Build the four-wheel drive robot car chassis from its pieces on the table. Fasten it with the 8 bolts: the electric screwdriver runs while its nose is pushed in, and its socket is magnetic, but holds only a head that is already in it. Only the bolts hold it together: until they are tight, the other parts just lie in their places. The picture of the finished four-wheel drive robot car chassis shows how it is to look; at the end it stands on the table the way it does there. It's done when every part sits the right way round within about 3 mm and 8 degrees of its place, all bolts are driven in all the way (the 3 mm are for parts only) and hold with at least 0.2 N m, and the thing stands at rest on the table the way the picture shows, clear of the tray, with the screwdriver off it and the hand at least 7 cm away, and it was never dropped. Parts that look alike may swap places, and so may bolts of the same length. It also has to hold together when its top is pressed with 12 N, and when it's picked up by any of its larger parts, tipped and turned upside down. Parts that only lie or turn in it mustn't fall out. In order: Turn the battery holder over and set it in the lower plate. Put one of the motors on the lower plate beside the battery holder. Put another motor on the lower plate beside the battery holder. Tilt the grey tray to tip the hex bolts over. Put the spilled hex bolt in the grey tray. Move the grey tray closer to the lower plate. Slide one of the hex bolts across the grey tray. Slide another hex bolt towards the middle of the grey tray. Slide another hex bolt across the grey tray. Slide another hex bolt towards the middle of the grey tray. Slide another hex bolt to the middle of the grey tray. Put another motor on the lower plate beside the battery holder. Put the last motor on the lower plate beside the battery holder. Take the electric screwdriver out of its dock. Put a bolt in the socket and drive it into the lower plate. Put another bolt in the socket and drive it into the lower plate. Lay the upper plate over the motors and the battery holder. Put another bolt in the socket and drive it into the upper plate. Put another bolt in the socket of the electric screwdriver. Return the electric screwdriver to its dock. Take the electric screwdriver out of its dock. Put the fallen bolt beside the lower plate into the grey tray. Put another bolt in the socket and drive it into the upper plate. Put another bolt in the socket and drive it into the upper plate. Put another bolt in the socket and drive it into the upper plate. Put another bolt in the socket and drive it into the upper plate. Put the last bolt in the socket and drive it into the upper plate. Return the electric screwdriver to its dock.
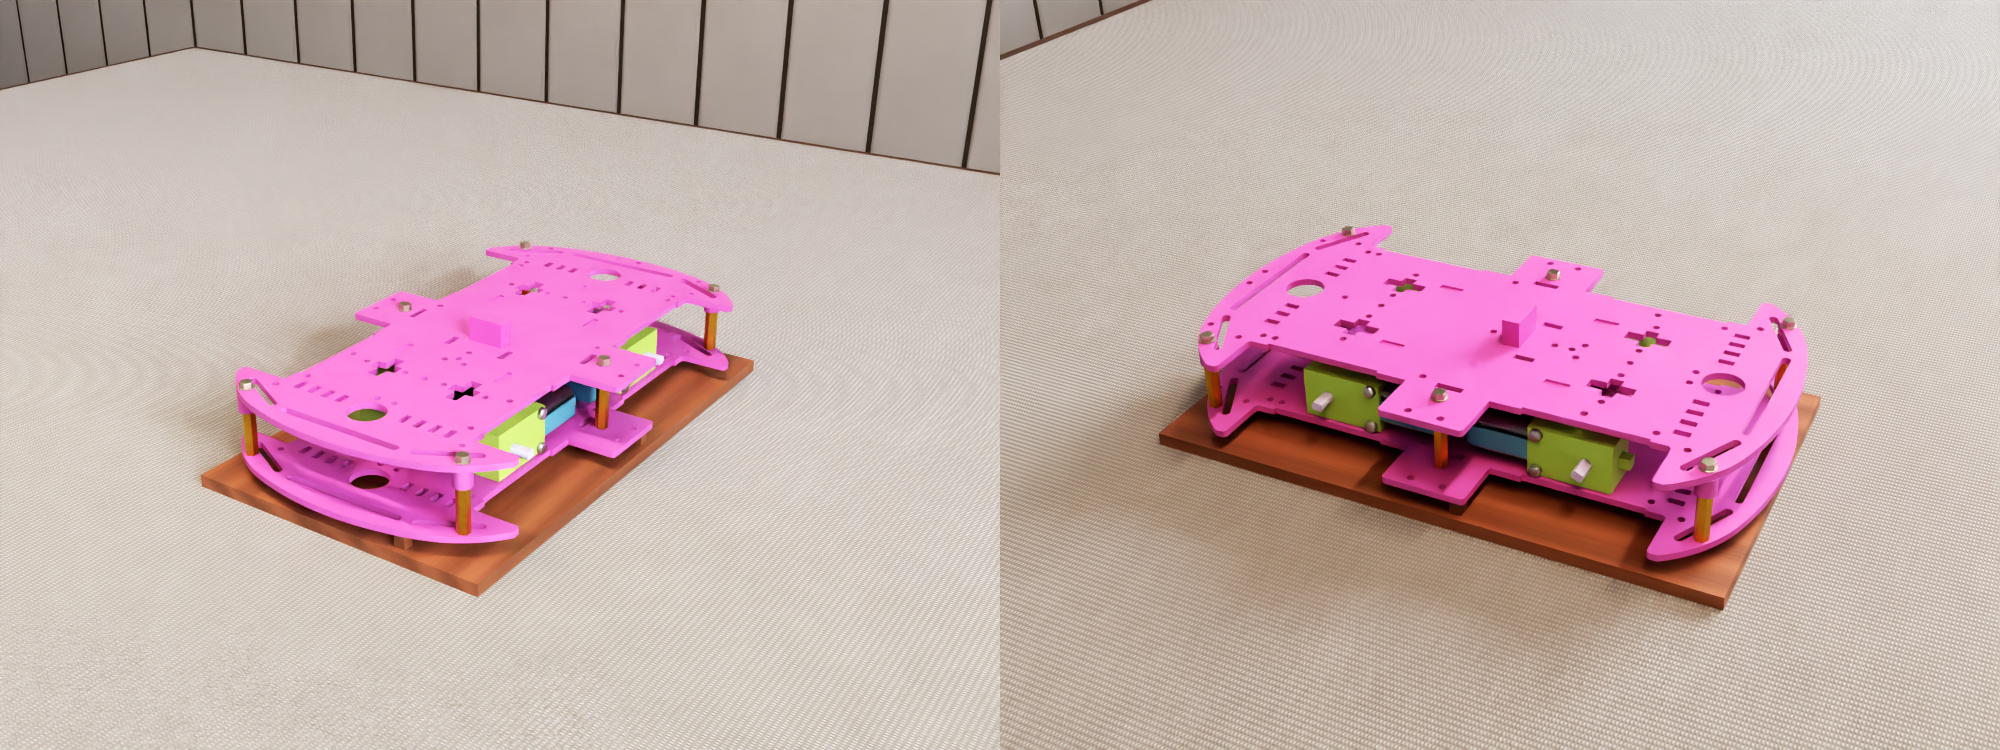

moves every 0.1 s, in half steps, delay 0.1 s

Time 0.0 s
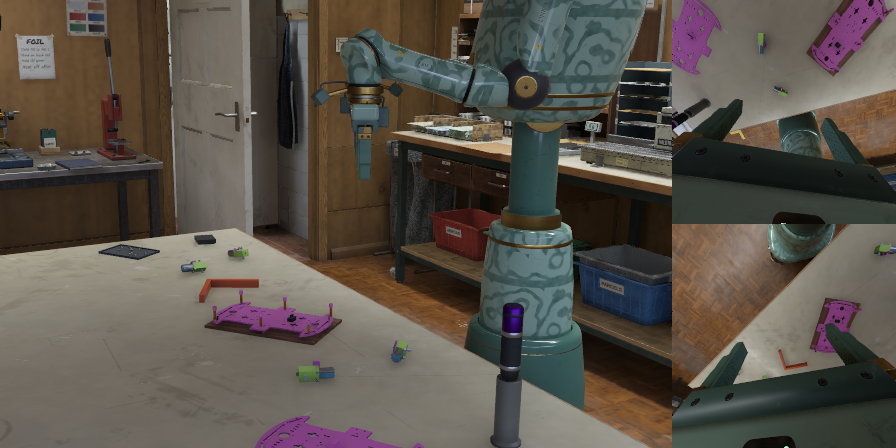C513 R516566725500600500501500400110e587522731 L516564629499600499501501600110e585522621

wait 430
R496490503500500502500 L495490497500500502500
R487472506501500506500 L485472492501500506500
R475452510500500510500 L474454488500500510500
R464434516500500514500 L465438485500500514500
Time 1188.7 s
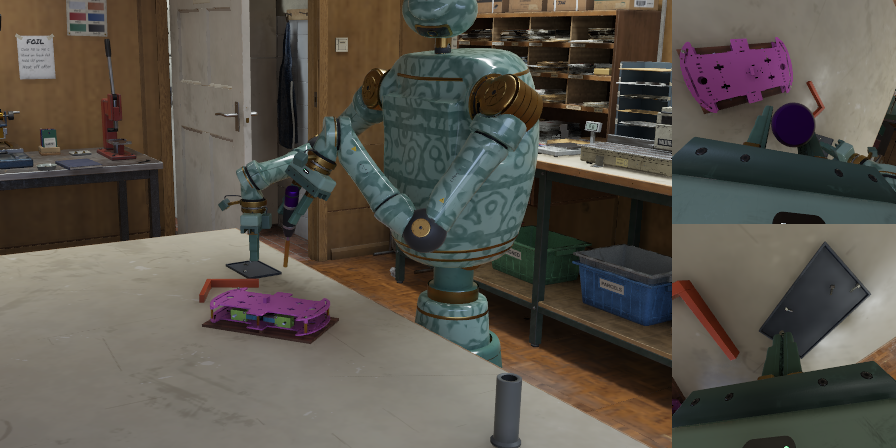C513 R449646769503600497524502597002e493583827 L476602698449586500439464570032e549600663

R512498472488558490500
R514496472488560490500
R516496471488560490500
R512498472488560490500
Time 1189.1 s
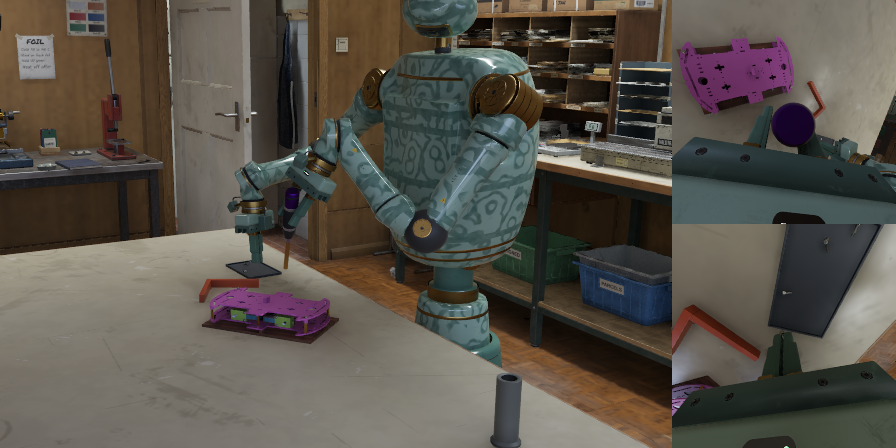C513 R452645764507599486564506576002e494585827 L476602697449586500439464571032e549600663

R512500472490560487500e514514496
R512500472490560485500
R510498472492560485500
R512496472491558481500
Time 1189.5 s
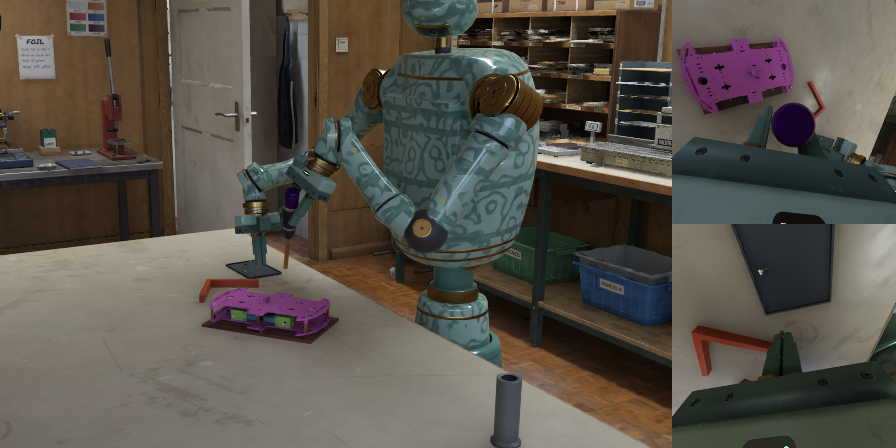C513 R455646758508596475592502538002e497587826 L476602697449586500439464570032e549600663

R512496472491558479500
R512496472492558477500e509514493
R514496472492556475500
R514496472492556475500
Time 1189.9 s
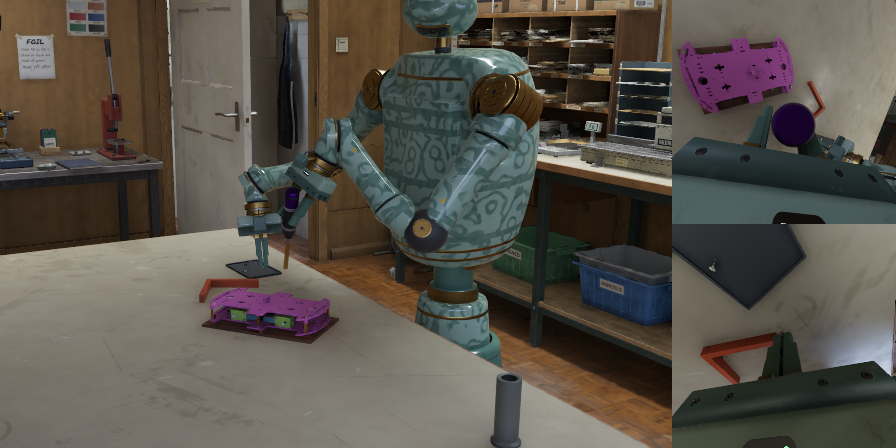C513 R457645752511593466599488500002e499590825 L476602697449586500439464570032e549600663

R512496474494556475500
R512496474494554473500
R512496472492554473500e515514492
R510496472493554471500
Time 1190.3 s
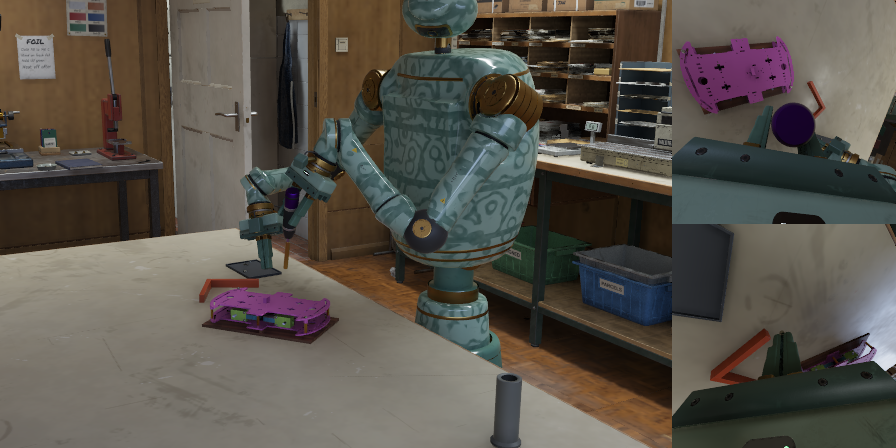C513 R460645746513589456586468460002e501592824 L476602697449586500439464570032e549600663

R512496474495554468500
R512496474495552466500
R512496474495550464500
R512496472496548460500e508514489
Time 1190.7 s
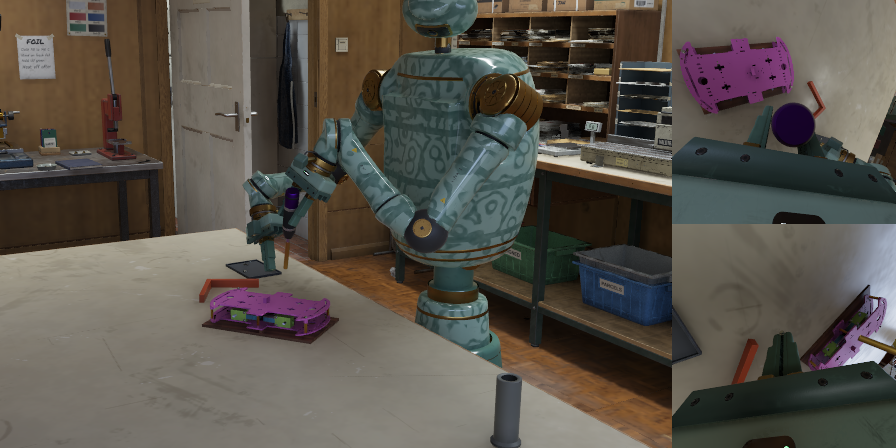C513 R463644740515583447552448433002e502594822 L476602697449586500439464571032e549600663

R512496472496548460500
R512496472496548462500
R512496472494548462500
R510496472496546460500
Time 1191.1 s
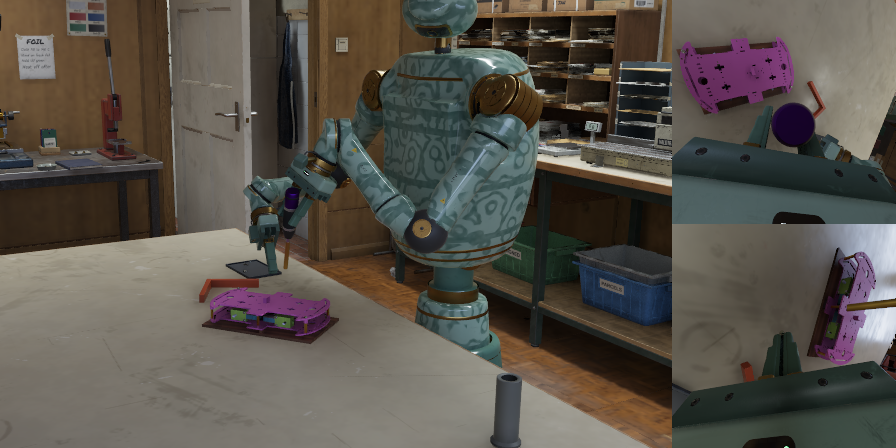C513 R466643733517575437501436423002e505597820 L476602697449586500439464570032e549600663

R510496474498546458500
R512496474497544456500e514512488 L500498500
R514496472497542454500
R514496474497540452500
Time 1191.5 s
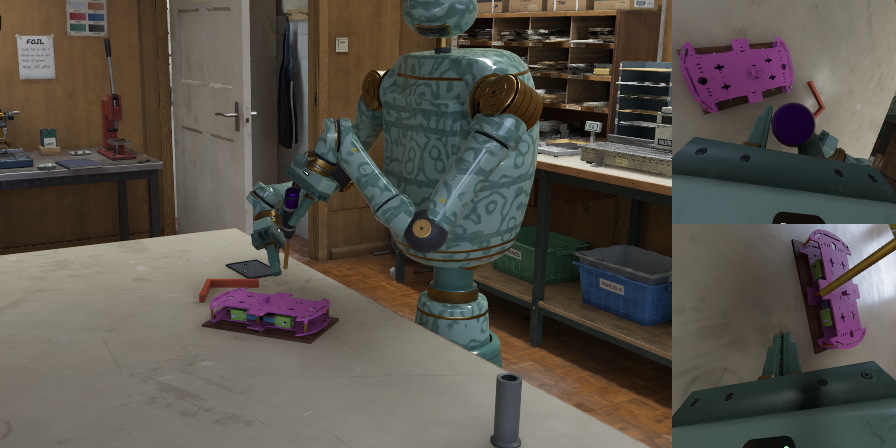C513 R468642728519569430459441431002e507599817 L475602697449586500439464570032e549600663

R512496476499538452500
R512494476498538450500
R512494476497538452500
R512494476499538452500
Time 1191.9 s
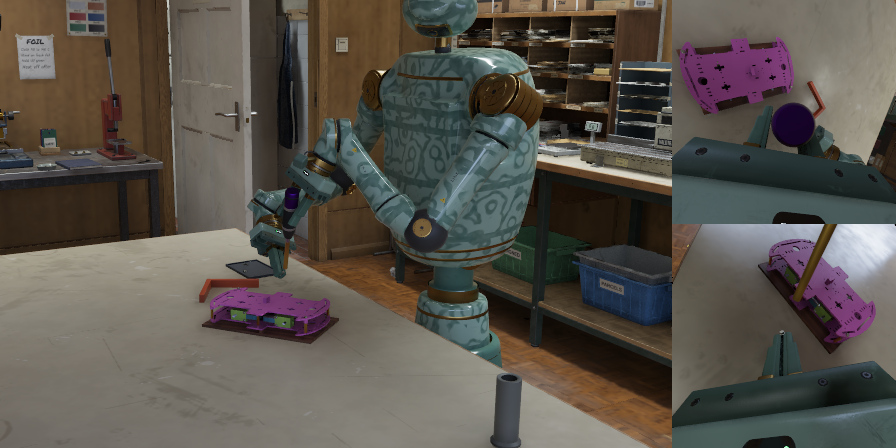C513 R471641722521560423422463449002e508600816 L476602697449586500439464570032e549600663

R512494474498536450500e514512488
R509496476498532458500
R505496483497524468500
R503496491499514482500
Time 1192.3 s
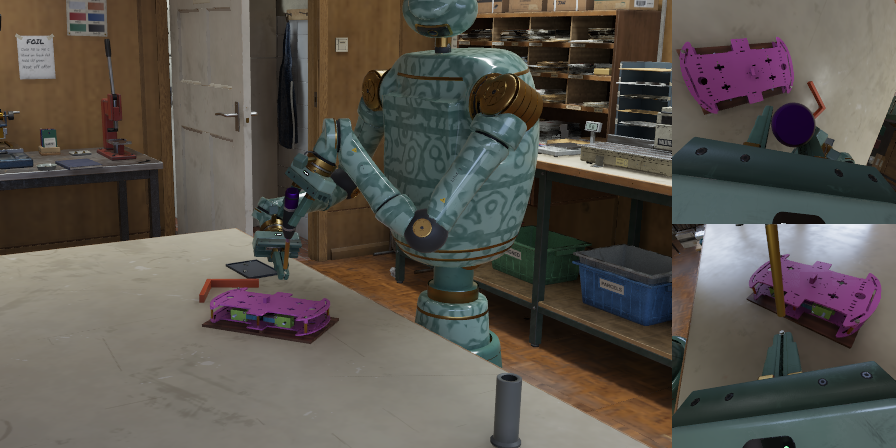C513 R473640716520551416403496475002e511602814 L476602697449586500439464570032e549600663

hold
R502500500500500498500
hold
R500498500
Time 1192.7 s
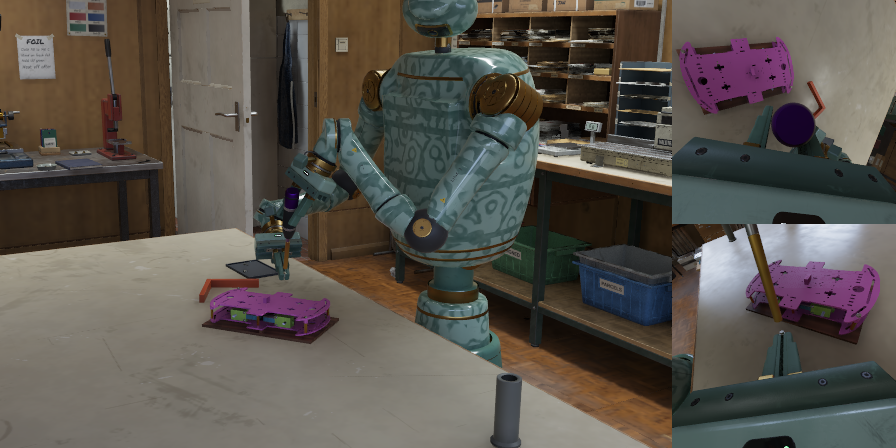C513 R473640716520550416403499476002e511603813 L476602697449586500439464570032e549600663

hold
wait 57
L500502502
L501506506
L499508506
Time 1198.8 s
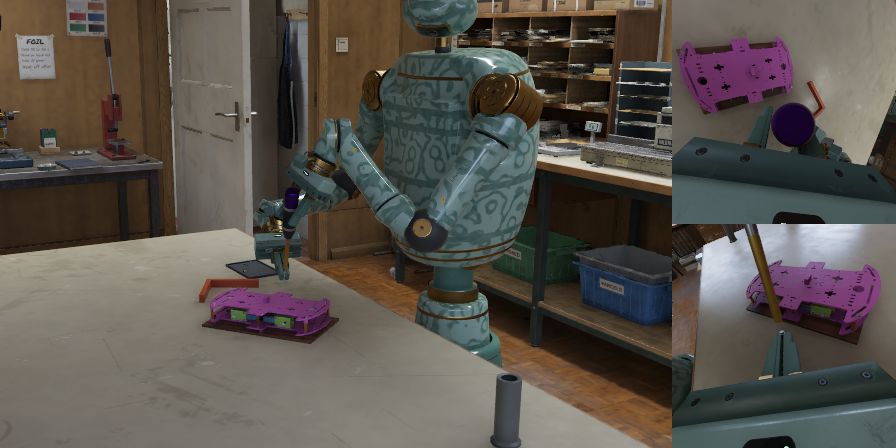C513 R473640716520550416403499476002e511602813 L475603698449586500439464570032e549600663

L499510506
L499508504
L501506504
hold
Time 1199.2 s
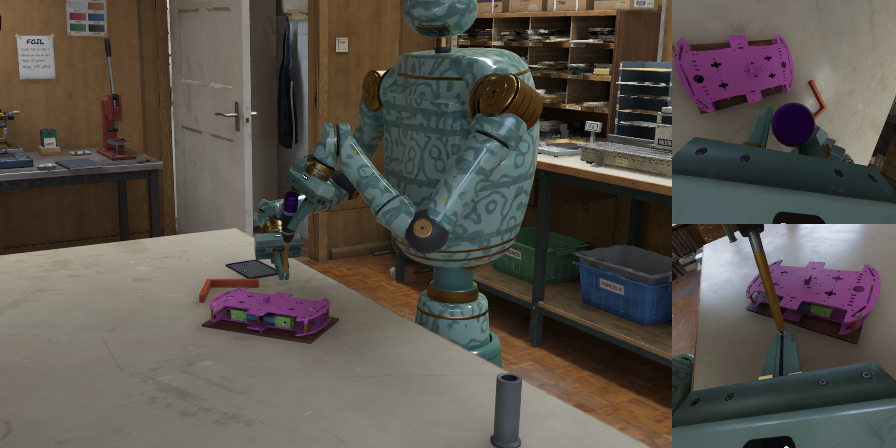C513 R473640716520550416403499476002e511602813 L475605699449586500439464570032e550600662

L502502502
hold
L500502500
hold
